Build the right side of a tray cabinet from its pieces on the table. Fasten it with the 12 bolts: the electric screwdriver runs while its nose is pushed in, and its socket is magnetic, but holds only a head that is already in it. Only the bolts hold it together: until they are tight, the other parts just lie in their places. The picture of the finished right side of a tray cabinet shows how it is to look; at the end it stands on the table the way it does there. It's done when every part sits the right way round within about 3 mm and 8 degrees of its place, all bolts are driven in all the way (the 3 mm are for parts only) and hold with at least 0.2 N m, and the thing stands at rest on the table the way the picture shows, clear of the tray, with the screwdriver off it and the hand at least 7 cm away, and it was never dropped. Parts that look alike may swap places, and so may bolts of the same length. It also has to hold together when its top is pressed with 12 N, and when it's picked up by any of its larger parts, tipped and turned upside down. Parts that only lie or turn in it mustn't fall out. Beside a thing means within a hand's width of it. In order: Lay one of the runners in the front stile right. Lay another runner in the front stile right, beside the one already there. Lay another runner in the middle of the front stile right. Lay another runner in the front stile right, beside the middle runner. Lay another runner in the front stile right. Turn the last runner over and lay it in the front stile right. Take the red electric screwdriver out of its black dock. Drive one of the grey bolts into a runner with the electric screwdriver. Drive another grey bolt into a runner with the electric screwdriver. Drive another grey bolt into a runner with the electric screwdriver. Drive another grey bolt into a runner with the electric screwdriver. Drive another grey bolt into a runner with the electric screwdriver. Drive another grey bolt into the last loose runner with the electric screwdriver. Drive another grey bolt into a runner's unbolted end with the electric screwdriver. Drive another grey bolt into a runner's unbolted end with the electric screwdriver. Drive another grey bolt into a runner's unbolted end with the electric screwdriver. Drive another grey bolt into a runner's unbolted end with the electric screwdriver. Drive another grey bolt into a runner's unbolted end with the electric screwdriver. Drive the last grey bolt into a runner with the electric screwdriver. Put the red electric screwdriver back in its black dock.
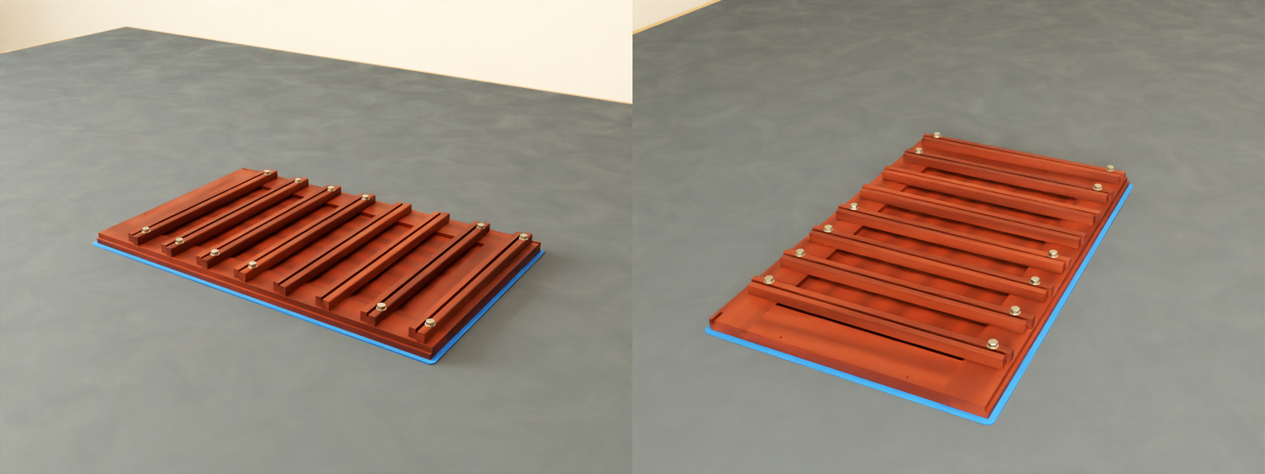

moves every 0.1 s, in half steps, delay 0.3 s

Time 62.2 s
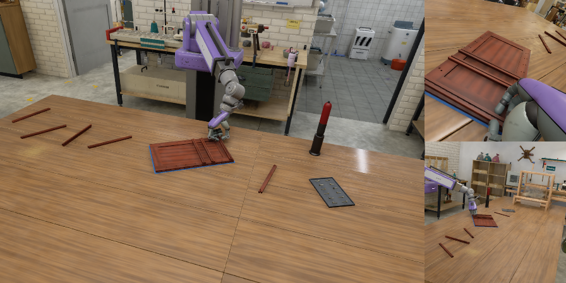C531 R517662525524594476406517472000t518535604i519559604m506536587r491532579l482532570e522602570

Rm500499496r501499496l501500497
Rt501503499i501498499m500498496l501499497
Rm500498496r500499496l501499497
Rm500498496r500499496l501500497
R497500500m500499496r500499496
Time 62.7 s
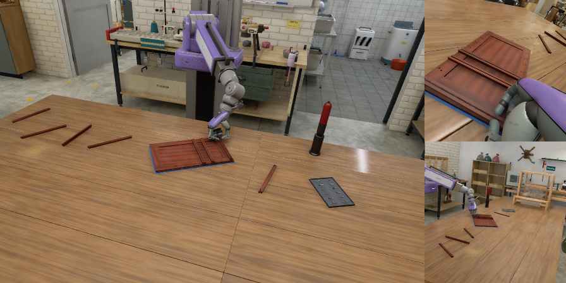C531 R517662525524594476406517472000t518535604i519557603m506535584r492531576l482532568e522602570

Rt500502498i500497499r500499496
Rl500500499
R497502500r500500497
Rm500500499
hold
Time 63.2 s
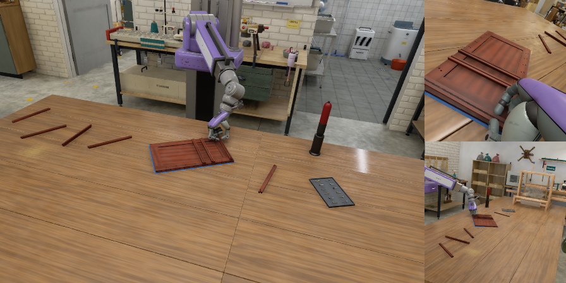C531 R517662525524594476406517472000t518536604i519557604m506534579r492530572l483531564e521602570

hold
hold
R497500500500502500500
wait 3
Rt500501499i500499499r500500499
Rt501500500i501500500r500500501
Rt500499500i500501500r499500500
Rr500500499
Rt500498500i499501501r500500499
Rt500498500i500502500
Rt499494500i499506501m500500501r501500500
Rt500494501i499507501m500501503r500501503l500500502
Rt500497500
